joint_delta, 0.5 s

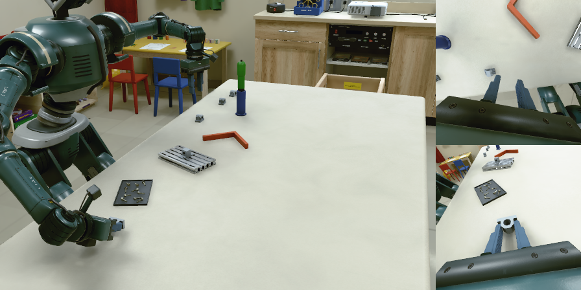R joints 60 64 -93 51 -24 86 -124, 425 -406 31, 0 86 -50, 100 0 0, 25. L joints 70 88 -69 129 90 -91 -162, 320 360 162, 0 0 -100, -38 -93 0, 33. Torso joints 353. Base. Camera 1052 -1245 682, -34 85 -39, 93 37 -1

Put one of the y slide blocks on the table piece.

R600619498837331314762475 L500500500500499499501500
